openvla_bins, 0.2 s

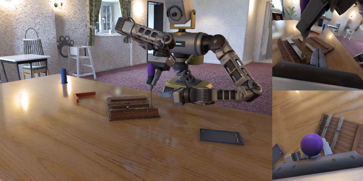R 68 -38 1056, -39 91 -12, -66 -19 73, 29. L 120 19 1096, -79 0 62, 60 -21 77, 2. Base. Camera 1151, 0 -97 -26

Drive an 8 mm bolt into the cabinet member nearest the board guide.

128 129 128 128 128 128 0 128 128 128 128 128 128 0 128 128 128
